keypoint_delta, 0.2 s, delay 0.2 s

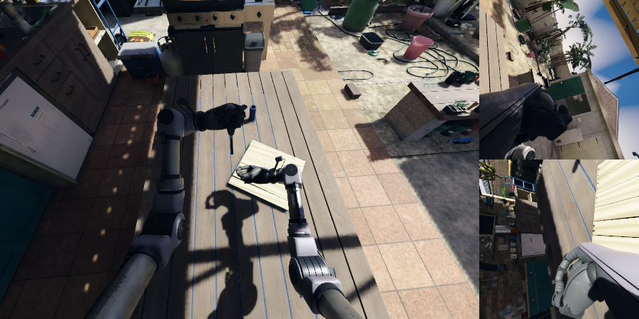R -14 646 299, -93 -18 -31, -35 67 66, 0, tips 16 41 108, 21 52 109, 5 44 66, -12 41 58, -28 39 54. L 20 379 368, 79 -31 -53, -60 -20 -78, 0, tips 36 -61 104, 21 -36 70, 5 -35 70, -11 -31 64, -26 -32 58. Base. Head 0 60. Camera 1578, 0 87 50, 100 0 0

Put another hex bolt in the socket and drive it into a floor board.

R491476515494504512494511518t501502500i500496497m500500499r500500500l500500499 L507546490505503505504503506t499497499i500492486m501491488r500487491l499491490 B500500500
